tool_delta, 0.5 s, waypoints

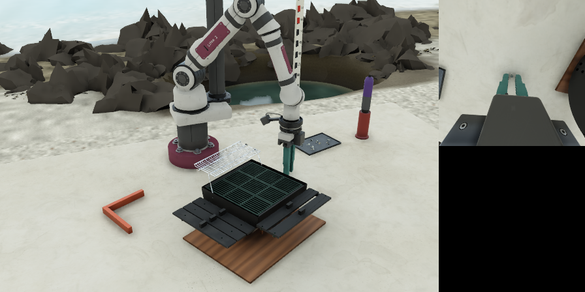R 192 747 1236, 0 100 0, -57 -1 -82, 14. Camera 773, -1 47 88, 100 3 0

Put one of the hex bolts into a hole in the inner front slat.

R501500504500499499500
